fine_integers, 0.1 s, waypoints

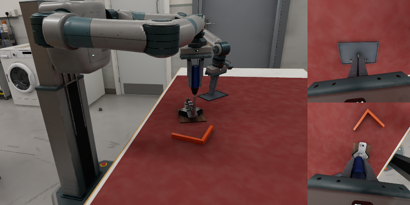R 561 40 164, 0 0 -100, -96 -29 1, 34. L 623 337 19, -17 12 -98, -61 -80 1, 3. Base. Camera 672 -957 488, -28 88 -38, 96 27 -6
56086,3998,16405,25186,-18683,-11,3418,62268,33668,1938,-29063,9808,3037,284,0,0,0

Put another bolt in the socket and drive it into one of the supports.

56038,3942,15833,25165,-18681,21,2422,60955,28715,6210,-30233,14024,826,9,-1,15,-3
